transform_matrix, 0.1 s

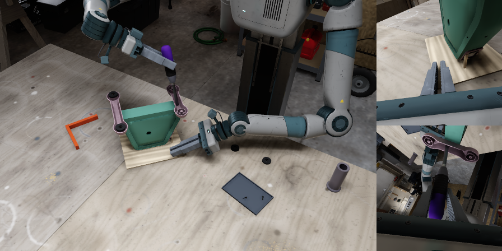R 495 -143 334, -46 72 -52, -70 -66 -29, 34. L 584 -79 24, 56 -69 -45, -78 -63 -1, 8. Base. Camera 1266 411 976, -61 -38 -70, -53 85 0
right matrix: 0.549 -0.698 -0.460 0.495 -0.229 -0.655 0.720 -0.143 -0.804 -0.290 -0.520 0.334; gripper: 0.034
left matrix: 0.277 -0.779 0.563 0.584 -0.354 -0.627 -0.694 -0.079 0.893 -0.007 -0.449 0.024; gripper: 0.008
base: 0.000 0.000 0.000

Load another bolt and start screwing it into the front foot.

right matrix: 0.554 -0.689 -0.468 0.492 -0.225 -0.665 0.712 -0.153 -0.802 -0.289 -0.523 0.326; gripper: 0.023
left matrix: 0.333 -0.776 0.536 0.581 -0.413 -0.631 -0.657 -0.076 0.848 -0.003 -0.531 -0.010; gripper: 0.009
